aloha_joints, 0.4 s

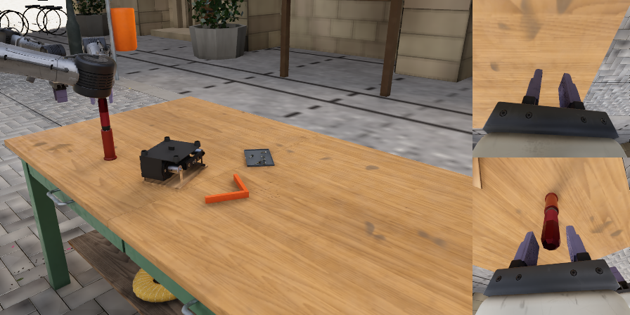R joints 73 30 -80 110 76 -96 10, 461 -83 984, 0 0 -100, -93 37 0, 50. L joints 67 55 -86 129 71 -87 75, 380 219 936, 0 0 -100, -1 100 0, 32. Torso joints 369. Base. Camera 78 -1546 1363, 50 78 -39, 84 -54 -2
[1.175, 0.959, -1.499, 2.253, 1.236, -1.520, 1.300, 0.34, 1.266, 0.522, -1.400, 1.925, 1.325, -1.678, 0.175, 0.53, 0.369, 0.000, 0.000, 0.000]

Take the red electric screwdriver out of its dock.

[1.175, 0.958, -1.499, 2.253, 1.236, -1.520, 1.300, 0.34, 1.223, 0.522, -1.427, 1.904, 1.271, -1.638, 0.158, 0.53, 0.369, 0.000, 0.000, 0.000]
